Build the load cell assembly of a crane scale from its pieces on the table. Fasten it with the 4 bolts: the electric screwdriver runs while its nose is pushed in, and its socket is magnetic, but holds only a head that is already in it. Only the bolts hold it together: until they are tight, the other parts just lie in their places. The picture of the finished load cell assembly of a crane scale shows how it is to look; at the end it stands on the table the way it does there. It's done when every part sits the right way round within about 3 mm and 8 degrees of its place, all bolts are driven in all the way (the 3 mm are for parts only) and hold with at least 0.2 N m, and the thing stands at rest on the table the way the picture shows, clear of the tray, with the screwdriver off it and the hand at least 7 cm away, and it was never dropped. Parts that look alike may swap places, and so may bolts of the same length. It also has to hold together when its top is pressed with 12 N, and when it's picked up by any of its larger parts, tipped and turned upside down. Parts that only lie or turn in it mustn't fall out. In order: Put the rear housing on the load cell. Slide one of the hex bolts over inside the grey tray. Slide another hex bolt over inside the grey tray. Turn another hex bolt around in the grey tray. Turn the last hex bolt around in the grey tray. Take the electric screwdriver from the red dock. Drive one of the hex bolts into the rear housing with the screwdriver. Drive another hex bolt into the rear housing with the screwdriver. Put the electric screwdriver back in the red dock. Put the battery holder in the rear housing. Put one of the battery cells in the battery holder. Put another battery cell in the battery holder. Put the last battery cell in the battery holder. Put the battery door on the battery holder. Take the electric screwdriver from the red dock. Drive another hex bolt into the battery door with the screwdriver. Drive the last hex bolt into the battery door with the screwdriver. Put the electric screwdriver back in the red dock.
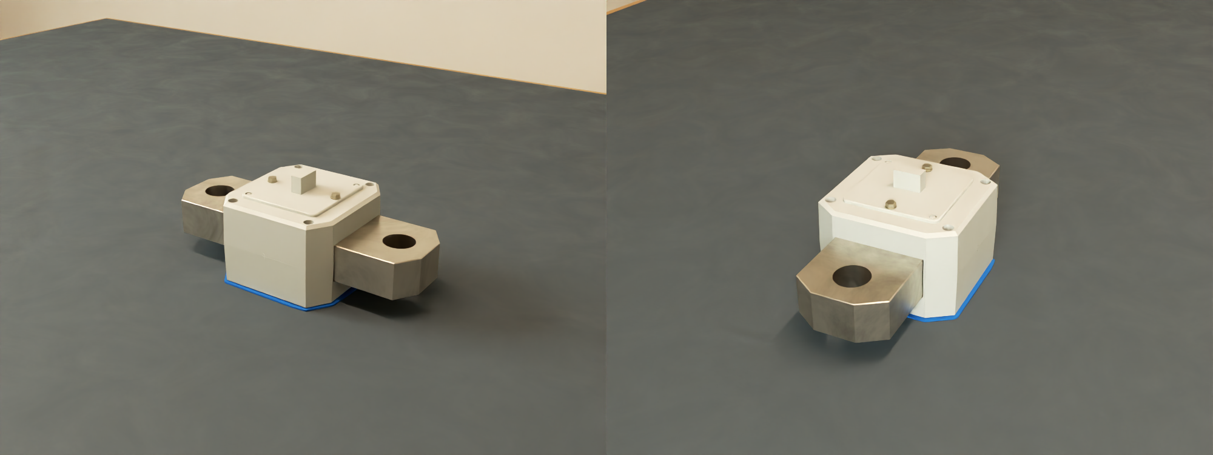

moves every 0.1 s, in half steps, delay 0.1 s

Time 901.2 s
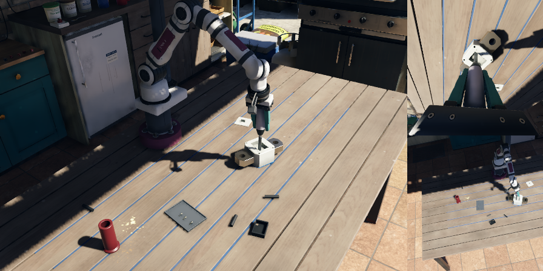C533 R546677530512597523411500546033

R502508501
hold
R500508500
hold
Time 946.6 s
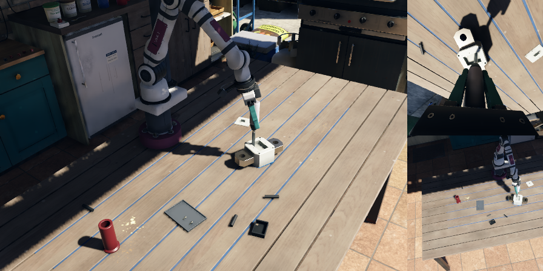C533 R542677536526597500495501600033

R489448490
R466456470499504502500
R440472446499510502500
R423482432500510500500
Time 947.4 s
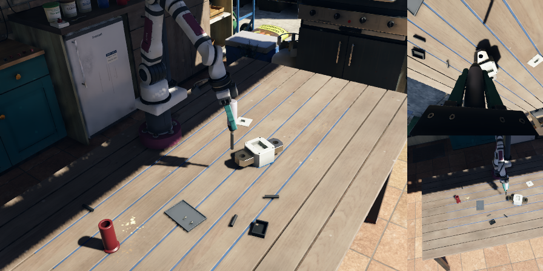C533 R517665514526597499506499600033

R423488428497512501500
R423492428497510503500
R422494430499510504500
R420494431499512502500
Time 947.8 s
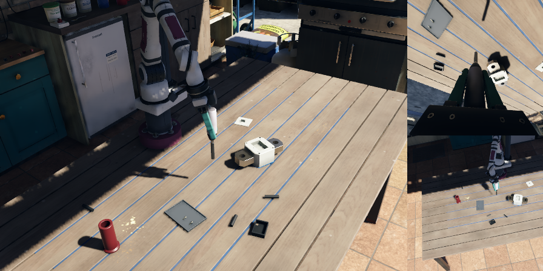C533 R501663499525597497514500599033

R420492431497512501500
R420494431497512501500
R421496432499512502500
R422496430499512502500
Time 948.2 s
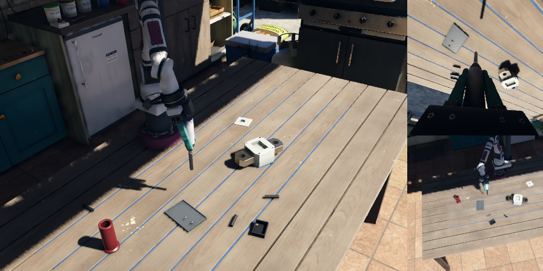C533 R484663484525597495522499597033

R421496427497510503500
R420494425497510503500
R418494422497512501500
R416496424497512501500
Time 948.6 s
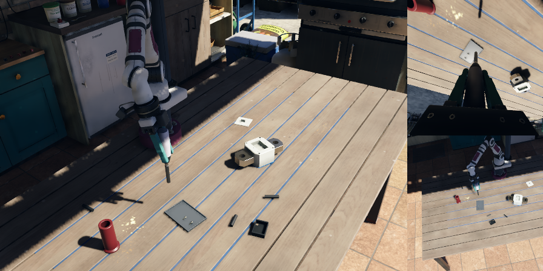C533 R467662468524597493530500595033

R414498427497512501500
R416498428497512501500
R418496429497512501500
R418494431497512501500
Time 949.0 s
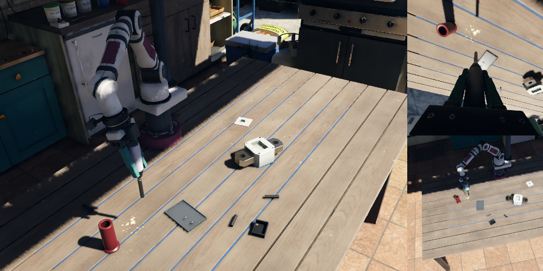C533 R449661453524597491538500593033

R416494434497510501500
R425496439497510501500
R438500446497510501500
R456502456
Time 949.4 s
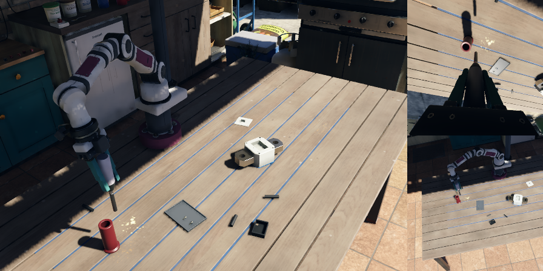C533 R433661440522597489544500590033

R472502470497504501500
R486500485
R494500494
hold
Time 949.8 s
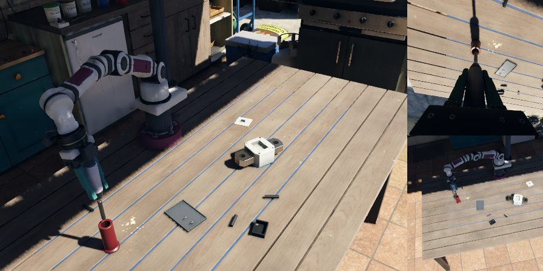C533 R429661436522597488546501589033

hold
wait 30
R500504500
R501516498501500498500
R503536497
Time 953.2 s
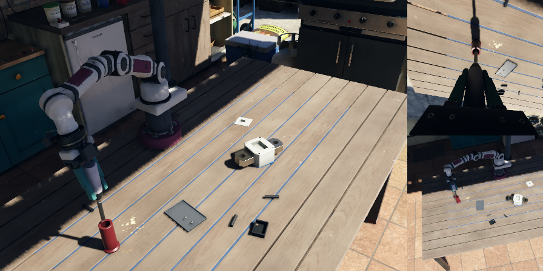C533 R429662436522597488546501589033

R506556496
R508568496
R507572498
R504564501
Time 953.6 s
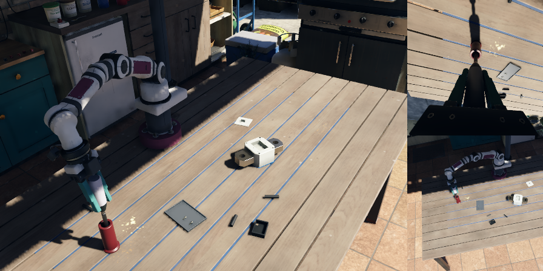C533 R431675435523597488546500589033

R501552503
R499538502
R499524497
R499514497
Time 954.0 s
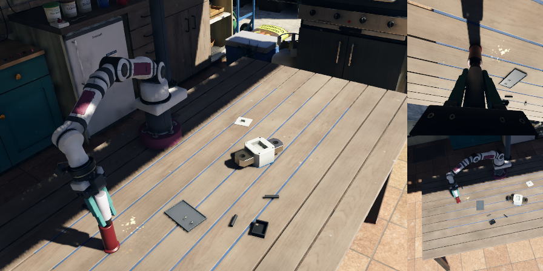C533 R431685435523597488546500589033

R499516497
hold
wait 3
R499516497499500502517
hold
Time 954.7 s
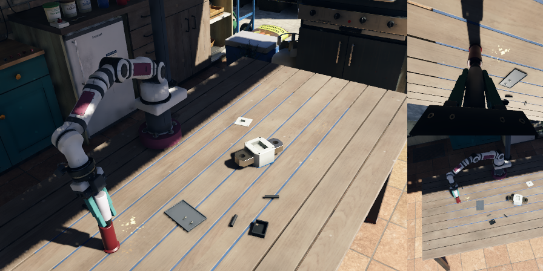C533 R431686435523597488546500589038

hold
hold
hold
hold
hold
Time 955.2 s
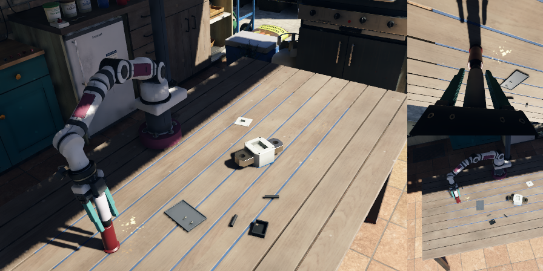C533 R431687435523597488546500589050

hold
R500500500
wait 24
R500498500
R500486500
R497468501
R489444509
R482422515500500500506
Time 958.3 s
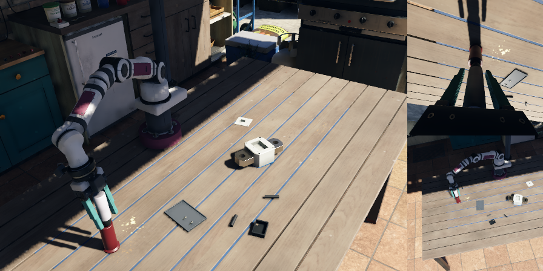C533 R430682435523597488546501589050

R479408514
R486408510
R524420510502498501495
R562436510502498501488
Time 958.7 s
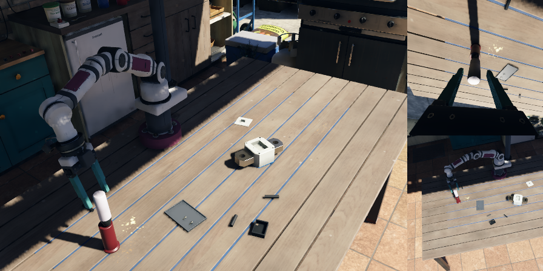C533 R427663438522597487546501589056

R584456509502498501500
R590470507502498501491
R592482507502496501500
R594492508502496501493
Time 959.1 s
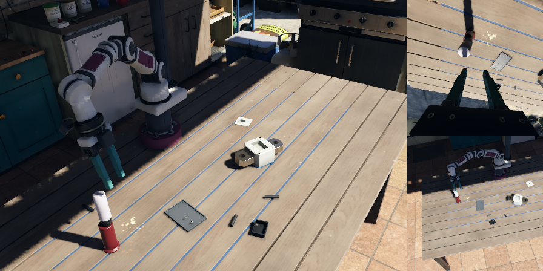C533 R445654440521597489544501590037

R597500507502498501500
R600504504502498501494
R597510507502496501500
R591516511500496500494
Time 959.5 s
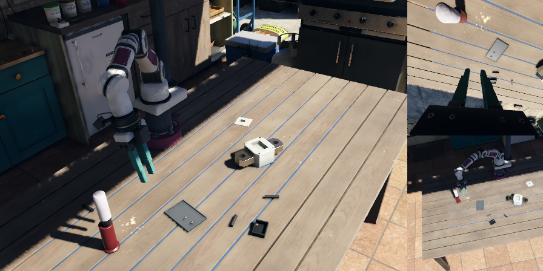C533 R467654441520598490542501591024

R593524512500496500500
R596532511
R594542508502498501500
R592550507502498501500
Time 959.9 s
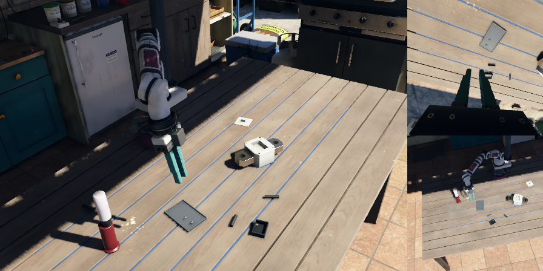C533 R487660444519598491540501592018

R588554508500498500500
R586556507500498500500
R581560504500496500500
R578566500
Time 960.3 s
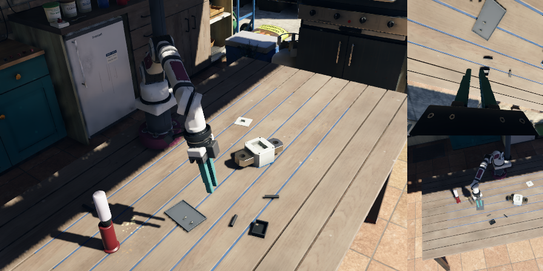C533 R507672445517598493539500592018

R575568504500498500500
R573566507
R571568509500498500500
R565568507
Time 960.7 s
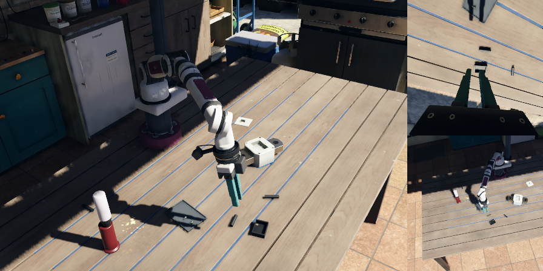C533 R523687447517598493537500593018

R551560504498498499500
R540550501
R528536499
R516524497
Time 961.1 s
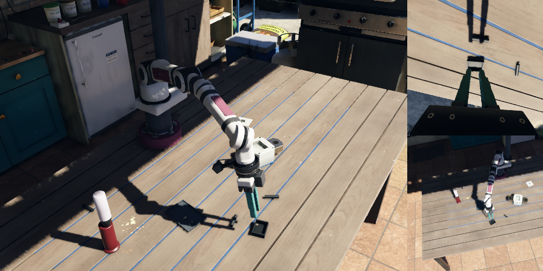C533 R533699448516599494536500593018

R508512496
R503504499500500500500
hold
hold
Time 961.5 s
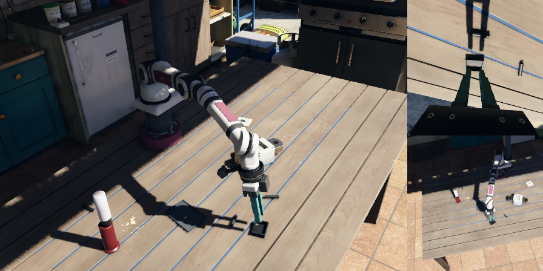C533 R535701448516598493536500593018

hold
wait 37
R501506498
R504516495
R504526493501498498500
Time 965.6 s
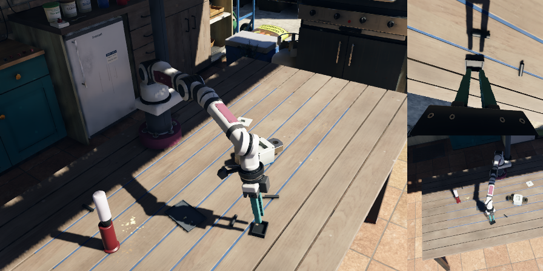C533 R535703447516598493536500593018

R504530495
R502530494
R500528494
R500524494
